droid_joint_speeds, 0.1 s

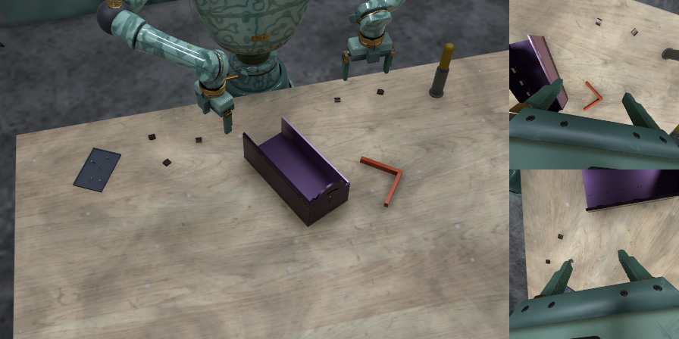R joints 106 38 -104 94 -113 98 -94, 509 -196 253, 0 0 -100, 87 49 0, 85. L joints 116 50 -111 110 129 -96 86, 455 242 281, 1 0 -100, 0 100 0, 110. Torso joints 348. Base. Camera 1671 -285 1621, -58 9 -81, 20 98 -3

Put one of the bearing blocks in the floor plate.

[-0.22, 0.12, 0.09, -0.17, -0.14, -0.10, 1.14, 0.27, 0.00, -0.01, 0.00, 0.01, 0.00, 0.00, 0.01, 0.00, 0.000, 0.000, 0.000, 0.00]
